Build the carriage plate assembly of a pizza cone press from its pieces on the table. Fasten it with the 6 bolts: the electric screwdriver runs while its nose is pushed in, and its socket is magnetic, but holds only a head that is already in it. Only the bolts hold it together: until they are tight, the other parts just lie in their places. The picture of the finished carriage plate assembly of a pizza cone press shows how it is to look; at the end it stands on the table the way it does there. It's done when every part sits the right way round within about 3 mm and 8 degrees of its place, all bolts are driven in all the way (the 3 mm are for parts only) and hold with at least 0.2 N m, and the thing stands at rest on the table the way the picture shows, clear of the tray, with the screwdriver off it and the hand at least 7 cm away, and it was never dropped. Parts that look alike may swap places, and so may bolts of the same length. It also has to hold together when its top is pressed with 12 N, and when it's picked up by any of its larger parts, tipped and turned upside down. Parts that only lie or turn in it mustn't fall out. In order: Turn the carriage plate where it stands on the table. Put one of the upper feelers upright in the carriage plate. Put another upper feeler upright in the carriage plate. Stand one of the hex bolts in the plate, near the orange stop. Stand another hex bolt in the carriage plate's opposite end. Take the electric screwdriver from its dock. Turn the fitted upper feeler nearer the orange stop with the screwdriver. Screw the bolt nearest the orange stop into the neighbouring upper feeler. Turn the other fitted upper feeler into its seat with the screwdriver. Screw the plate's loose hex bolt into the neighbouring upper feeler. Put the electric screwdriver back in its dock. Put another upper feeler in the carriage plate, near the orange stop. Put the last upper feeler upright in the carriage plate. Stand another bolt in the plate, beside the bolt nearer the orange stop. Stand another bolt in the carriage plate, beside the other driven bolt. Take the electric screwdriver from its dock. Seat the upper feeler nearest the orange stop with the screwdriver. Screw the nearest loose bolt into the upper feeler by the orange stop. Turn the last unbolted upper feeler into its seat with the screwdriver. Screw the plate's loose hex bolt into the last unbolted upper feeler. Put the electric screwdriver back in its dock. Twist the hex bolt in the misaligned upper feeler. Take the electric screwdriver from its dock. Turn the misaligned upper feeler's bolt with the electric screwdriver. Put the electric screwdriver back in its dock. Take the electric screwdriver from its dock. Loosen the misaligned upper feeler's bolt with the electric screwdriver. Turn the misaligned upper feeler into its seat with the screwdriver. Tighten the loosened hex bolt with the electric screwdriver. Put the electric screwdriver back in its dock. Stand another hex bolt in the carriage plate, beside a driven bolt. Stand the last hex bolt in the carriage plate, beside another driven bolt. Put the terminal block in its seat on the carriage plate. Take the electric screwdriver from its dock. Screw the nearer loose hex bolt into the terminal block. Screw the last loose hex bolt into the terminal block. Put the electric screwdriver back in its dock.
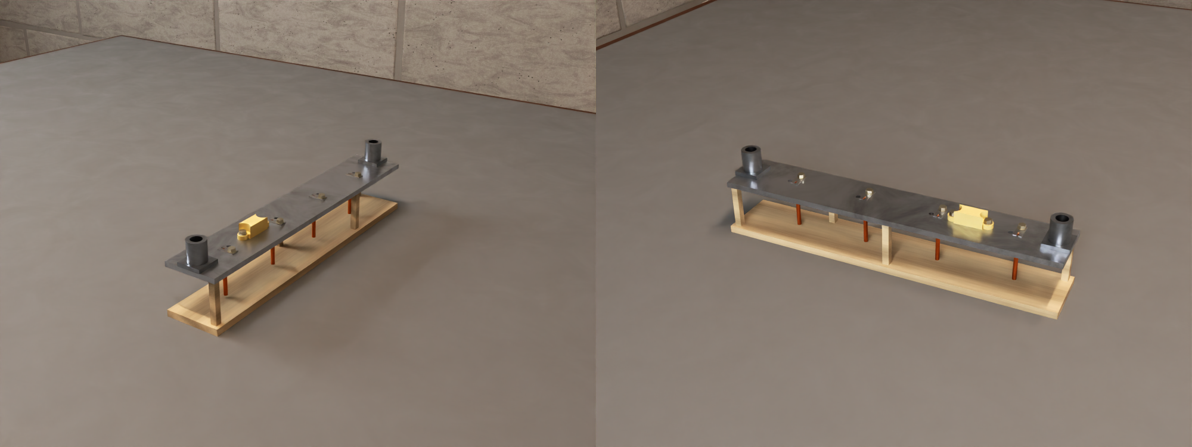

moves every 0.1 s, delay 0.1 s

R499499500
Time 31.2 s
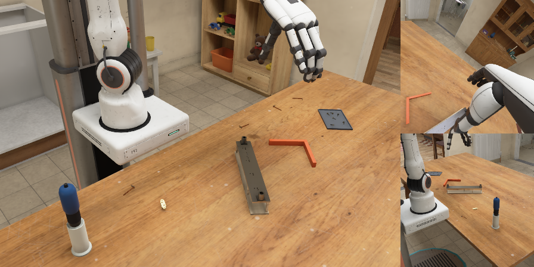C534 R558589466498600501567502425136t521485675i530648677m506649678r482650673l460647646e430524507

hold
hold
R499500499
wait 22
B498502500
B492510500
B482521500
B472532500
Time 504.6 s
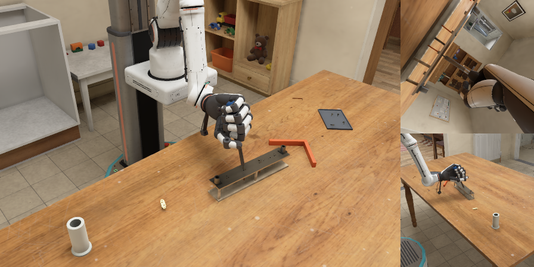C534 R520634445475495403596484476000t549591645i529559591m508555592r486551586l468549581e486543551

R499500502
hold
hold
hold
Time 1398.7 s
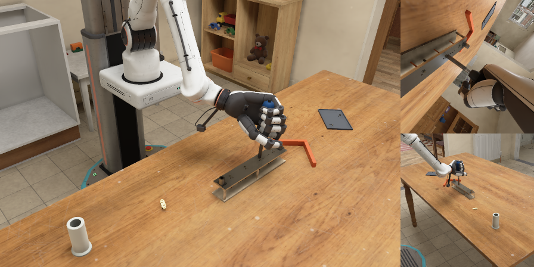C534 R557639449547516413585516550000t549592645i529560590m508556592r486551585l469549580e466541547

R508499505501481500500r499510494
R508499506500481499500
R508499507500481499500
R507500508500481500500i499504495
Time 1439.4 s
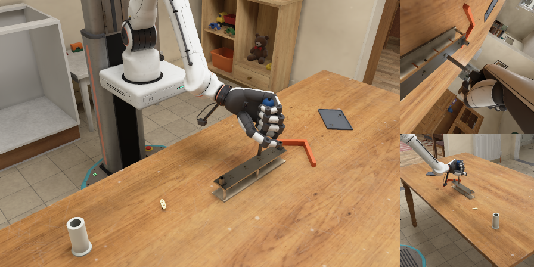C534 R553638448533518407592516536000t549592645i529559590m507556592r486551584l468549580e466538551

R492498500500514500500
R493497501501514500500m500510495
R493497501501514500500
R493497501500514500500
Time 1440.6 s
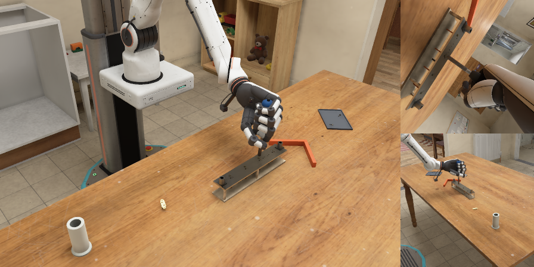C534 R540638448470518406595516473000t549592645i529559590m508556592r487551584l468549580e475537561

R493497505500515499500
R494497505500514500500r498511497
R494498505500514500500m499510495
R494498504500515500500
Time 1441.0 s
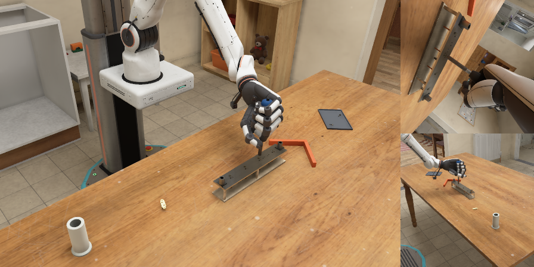C534 R536638450451518414587516454000t549592645i529559590m508556592r486551584l468549580e480539562

R494497505500515500500
R494497506500514500500
R495497507499514499500
R495498506499515500500l501507490
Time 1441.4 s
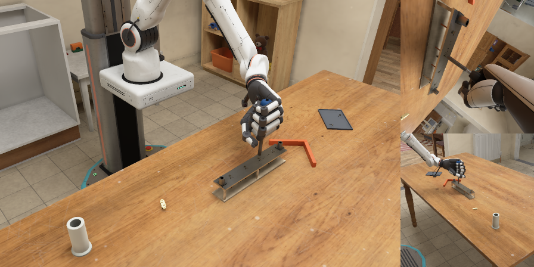C534 R532638453435518427576516437000t549592645i529559590m508556591r486551584l468549580e485542562

R495498506500515500500
R495498506500515500500
R496497506500514500500
R497498507500514499500
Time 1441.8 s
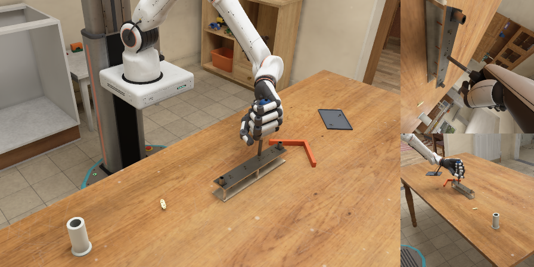C534 R529638456420518442560517422000t549592645i529559590m508556591r486551584l469549580e491546561

R497498507499515499500
R496497506499515500500l500507491
R497498506500514500500
R497498507500514500500
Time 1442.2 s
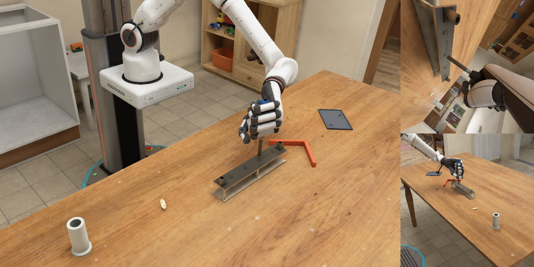C534 R526638460410518460542516411000t549592645i529559590m508556591r486551584l469549580e496552559

R498498507500515500500
R499498506499515500500
R499497506499514500500
R498497506500513500500m500510495
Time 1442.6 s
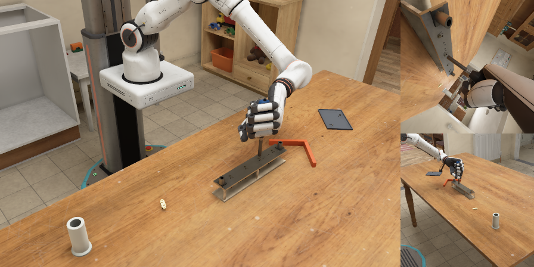C534 R525638463404518478525516405000t549592645i529559590m507556591r486551584l468549580e502560556

R498497505500510500500
R499498502499507500500
hold
R499499500
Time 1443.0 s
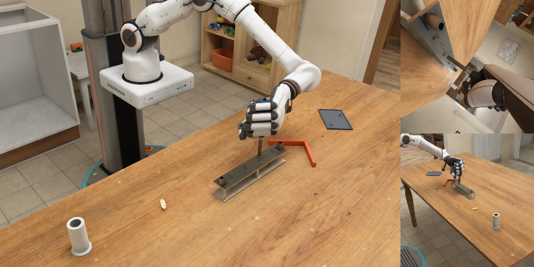C534 R525638466402518492511516402000t549592645i529559590m508556591r486551584l468549580e505565553

hold
R499498500500500499500
R499498500
hold
hold
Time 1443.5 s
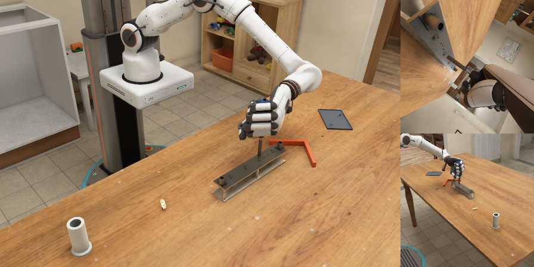C534 R525638466402517493510516402000t549592645i529559590m508556591r486551584l468549580e505566553

hold
hold
Rl500507492
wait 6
R498500501499501499500
R498501501
Rm499511496
hold
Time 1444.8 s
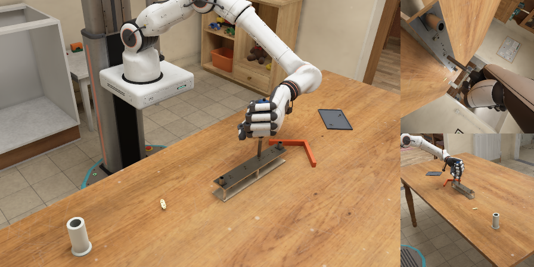C534 R524638467402517494509515402000t549592645i529559590m508556591r486551584l468549580e505567553

hold
hold
R499498501500500500500l500506491
R499499500m500510495
R498499500500500500500
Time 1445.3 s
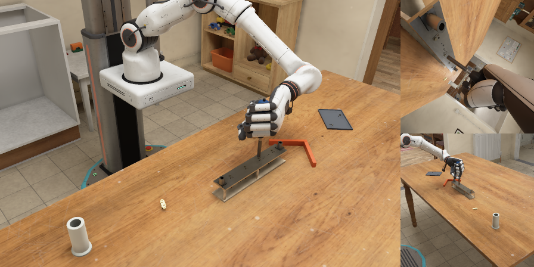C534 R524638467402517494509515402000t549592645i529559590m507556592r486551584l468549580e505567553

R498499500r499511498
R499500500
R499500500
R499500500
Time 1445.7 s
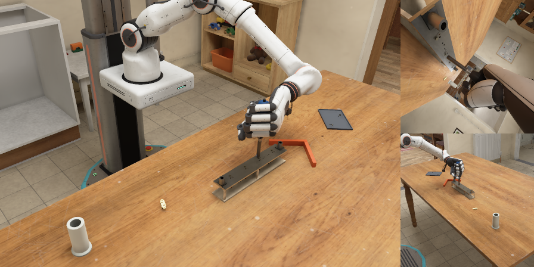C534 R524638467401516494509515402000t549592645i529559590m508556592r486551585l468549580e506567553

Rr498511497l501507490
R499500500
R499500500
R499500501
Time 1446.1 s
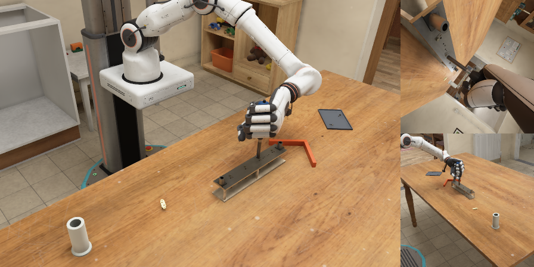C534 R524639466401516494509515402000t549592645i529559590m508556592r486551585l469549580e506568553

hold
R499500501l500506491
Rm500510495
hold
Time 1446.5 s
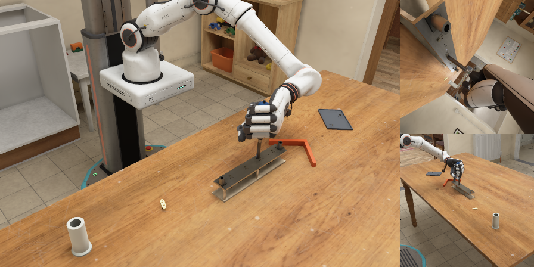C534 R524640467401516494509515402000t549592645i529559590m508556592r486551585l468549580e506568553

R498500500
hold
hold
Rr499511496
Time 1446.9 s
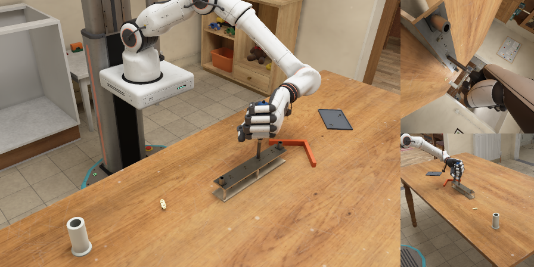C534 R524640467402516494509515402000t549592645i529559590m508556591r486551585l468549580e506567553

hold
R499499499
hold
Rm499510495
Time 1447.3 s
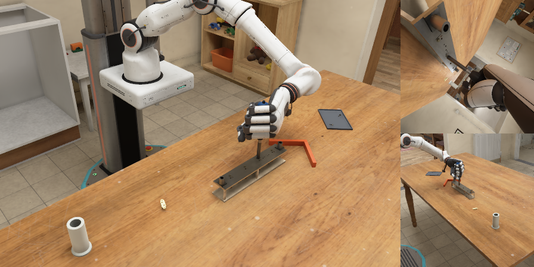C534 R524640466402517494509515402000t549592645i529559590m508556591r487551584l468549580e506567553

R499499501r498511497
hold
hold
hold
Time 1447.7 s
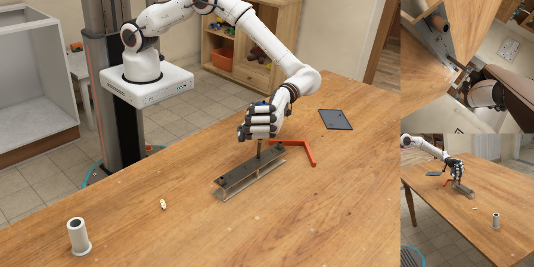C534 R524640467402516494509515402000t549592645i529559590m508556591r486551584l468549580e506567553

hold
hold
hold
hold
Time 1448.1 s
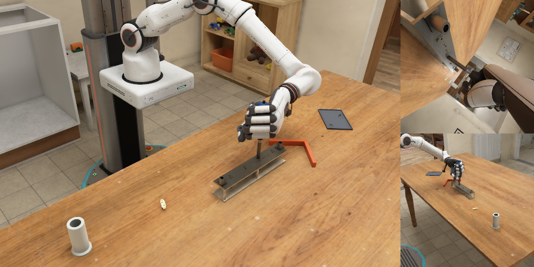C534 R524640467402516494509515402000t549592645i529559590m508556591r486551584l468549580e506568553

hold
Ri499501496
Rl501507491
hold
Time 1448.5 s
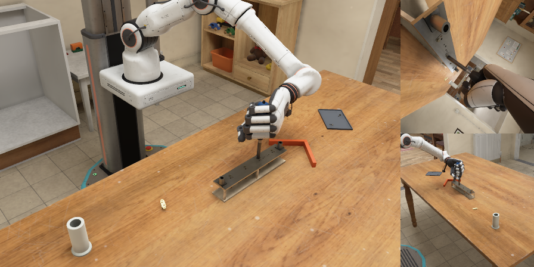C534 R524640467402516494509515402000t549592645i529559590m508556591r486551584l468549580e506568553

hold
hold
hold
Rl500507491
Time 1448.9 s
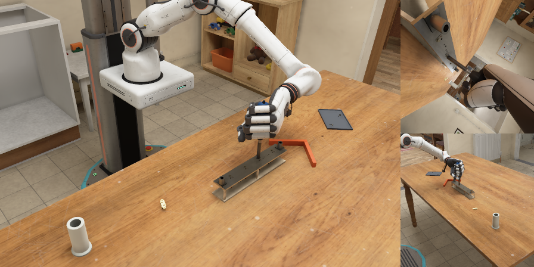C534 R524640467402516494509515402000t549592645i529559590m508556591r486551584l469549580e506568553

hold
hold
hold
Ri500501496
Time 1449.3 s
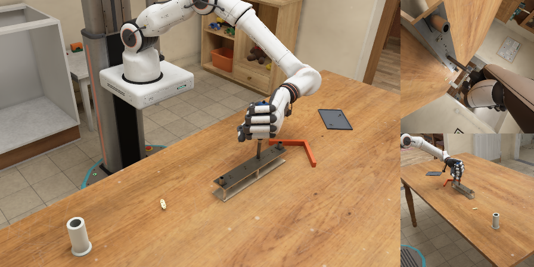C534 R524640467402516494509515402000t549592645i529559590m508556591r486551584l468549580e506568553

hold
Rm500511495
hold
hold
